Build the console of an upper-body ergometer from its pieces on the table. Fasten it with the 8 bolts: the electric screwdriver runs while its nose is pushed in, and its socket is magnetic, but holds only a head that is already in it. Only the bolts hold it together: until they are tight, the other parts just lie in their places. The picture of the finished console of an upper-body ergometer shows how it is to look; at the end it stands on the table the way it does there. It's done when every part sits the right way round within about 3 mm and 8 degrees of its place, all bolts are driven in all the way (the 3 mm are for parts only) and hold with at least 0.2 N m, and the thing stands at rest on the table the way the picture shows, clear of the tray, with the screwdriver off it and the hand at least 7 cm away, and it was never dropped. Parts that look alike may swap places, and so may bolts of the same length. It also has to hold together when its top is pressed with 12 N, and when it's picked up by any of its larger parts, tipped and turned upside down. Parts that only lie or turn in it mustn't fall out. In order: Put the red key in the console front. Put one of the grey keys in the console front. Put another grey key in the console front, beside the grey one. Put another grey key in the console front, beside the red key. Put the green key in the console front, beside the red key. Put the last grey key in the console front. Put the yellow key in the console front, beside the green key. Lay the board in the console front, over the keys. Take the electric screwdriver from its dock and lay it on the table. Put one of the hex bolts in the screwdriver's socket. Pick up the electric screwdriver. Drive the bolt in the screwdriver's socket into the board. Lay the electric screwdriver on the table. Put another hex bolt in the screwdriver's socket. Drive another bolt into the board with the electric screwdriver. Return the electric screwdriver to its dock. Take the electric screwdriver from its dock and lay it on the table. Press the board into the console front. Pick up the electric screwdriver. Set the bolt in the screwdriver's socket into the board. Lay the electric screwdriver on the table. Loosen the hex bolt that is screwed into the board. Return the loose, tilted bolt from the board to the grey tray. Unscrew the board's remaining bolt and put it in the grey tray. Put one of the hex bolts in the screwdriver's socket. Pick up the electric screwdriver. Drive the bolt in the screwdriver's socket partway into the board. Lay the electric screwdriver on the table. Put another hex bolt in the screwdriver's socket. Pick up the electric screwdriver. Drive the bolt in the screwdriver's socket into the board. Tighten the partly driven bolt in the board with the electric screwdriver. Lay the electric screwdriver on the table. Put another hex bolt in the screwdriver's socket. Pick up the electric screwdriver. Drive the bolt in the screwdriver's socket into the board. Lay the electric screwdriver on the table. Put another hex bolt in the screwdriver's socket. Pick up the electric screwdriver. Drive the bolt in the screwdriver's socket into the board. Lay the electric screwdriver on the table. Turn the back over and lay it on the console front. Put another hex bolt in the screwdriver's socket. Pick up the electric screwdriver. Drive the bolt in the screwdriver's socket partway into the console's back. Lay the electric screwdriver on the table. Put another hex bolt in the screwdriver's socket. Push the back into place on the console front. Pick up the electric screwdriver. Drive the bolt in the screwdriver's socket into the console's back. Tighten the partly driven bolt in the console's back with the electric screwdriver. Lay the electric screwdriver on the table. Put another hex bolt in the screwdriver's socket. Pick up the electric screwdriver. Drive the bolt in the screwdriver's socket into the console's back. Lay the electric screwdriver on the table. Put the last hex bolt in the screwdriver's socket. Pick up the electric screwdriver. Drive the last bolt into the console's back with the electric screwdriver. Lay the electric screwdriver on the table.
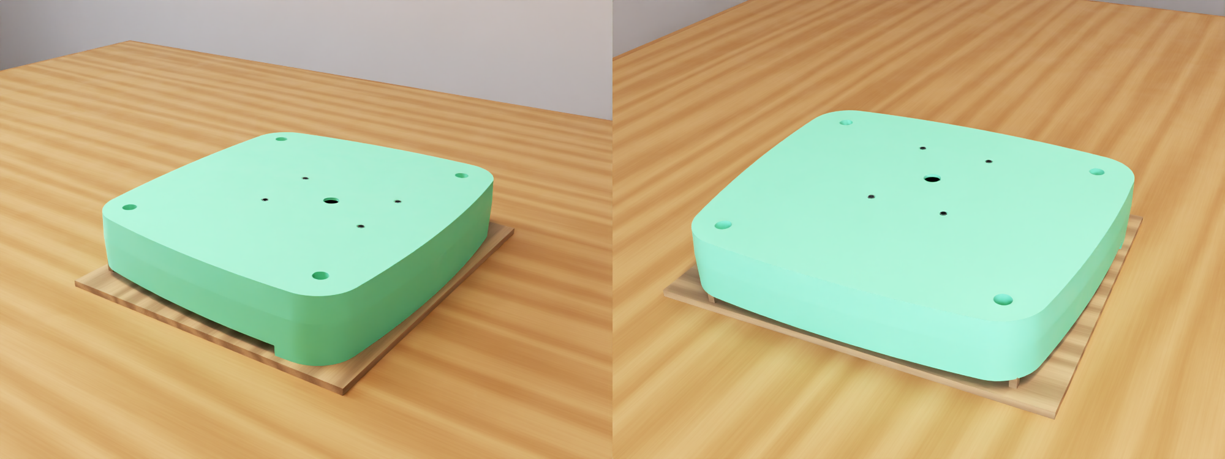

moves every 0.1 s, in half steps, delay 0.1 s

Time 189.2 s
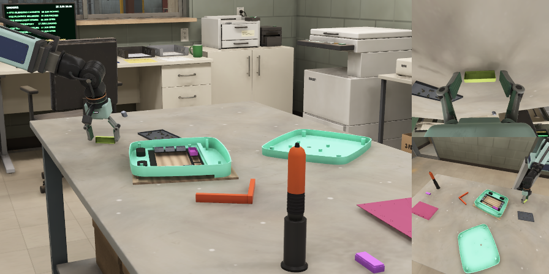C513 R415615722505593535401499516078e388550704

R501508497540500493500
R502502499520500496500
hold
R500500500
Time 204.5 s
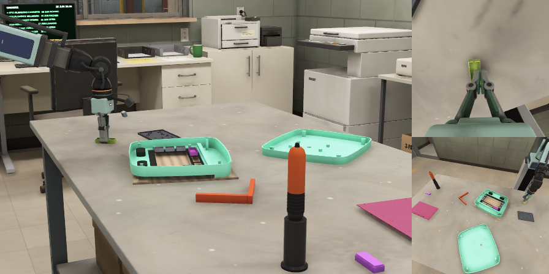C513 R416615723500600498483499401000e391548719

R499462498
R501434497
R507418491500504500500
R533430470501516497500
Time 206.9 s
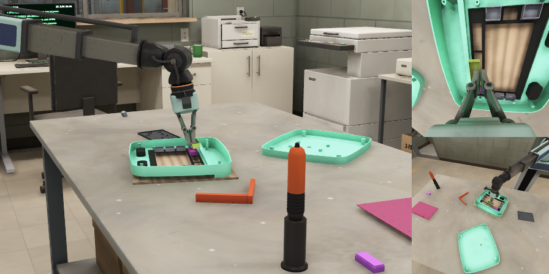C513 R489603658513599497402512483000e455541665

hold
hold
hold
hold
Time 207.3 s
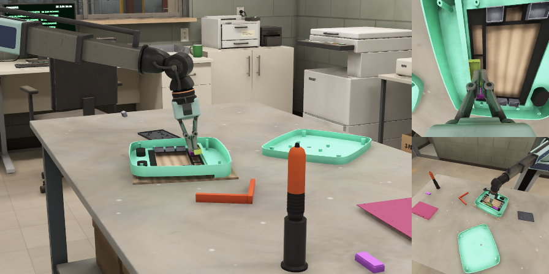C513 R489606657513599497402513485000e455544665

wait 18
R500502500
R498508501498500501500
R496518501
R494520500497502499500
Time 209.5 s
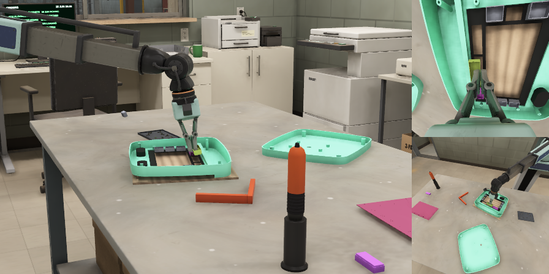C513 R489607657513599496402512484000e455544665

R496520500
R496514500
R497512499
R499508498
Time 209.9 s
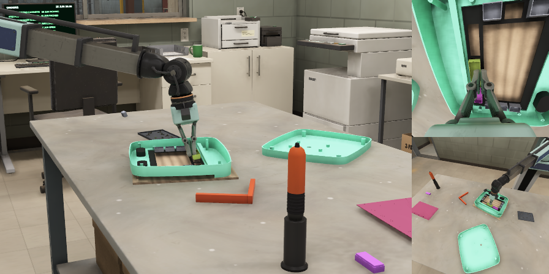C513 R488610657514599495402513485000e454547666

R500506500
R500504500
R498502501
R498500501
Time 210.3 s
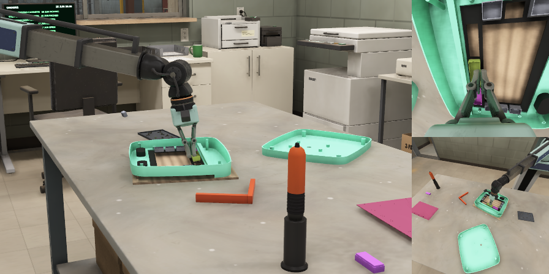C513 R488611657514599495402513485000e454548666

R496500501
hold
R495500504499500503500
R497500503500500506500
R496500501503500512500
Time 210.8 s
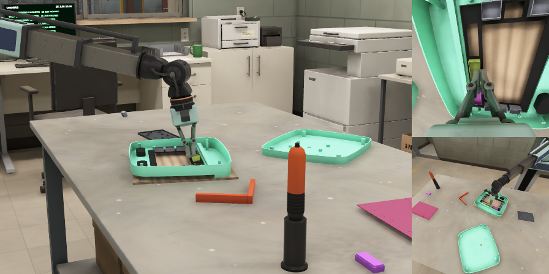C513 R488611657514599495402513485000e454548666

R498502501505500517500
R500504500504500520500
R502504499504500520500
R502506499502500516500
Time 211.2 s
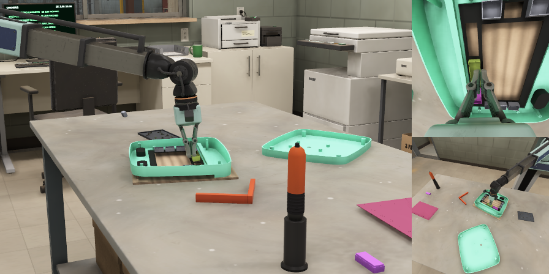C513 R488611657505600496401504485000e459547665

hold
R500506500502500506500
hold
hold
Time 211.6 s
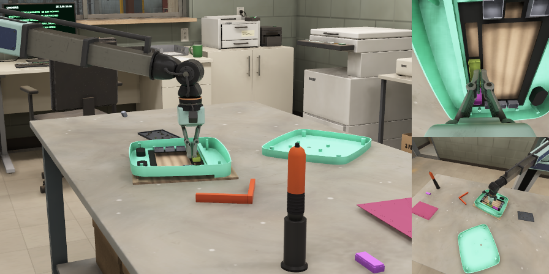C513 R488611657499600497401499485000e463548665

hold
R498502501
hold
hold
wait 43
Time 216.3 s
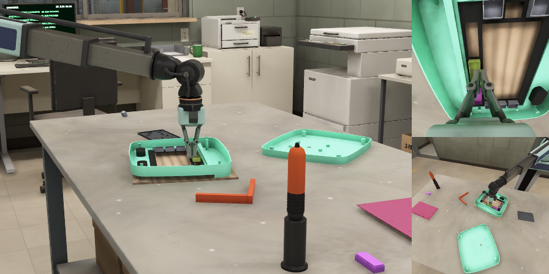C513 R488612657499600498401498485000e463548664

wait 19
R498502501500500500514
R498502501500500500504
hold
R500490500
R500472500
R498452507498498501500
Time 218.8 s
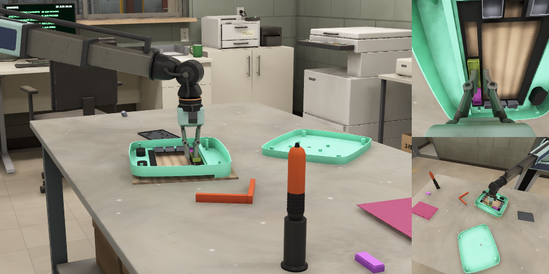C513 R488611657499600498401498485010e463548664

R496440517499496503500
R485446544500486504500
R472468577498476507504
R460488606497468508500
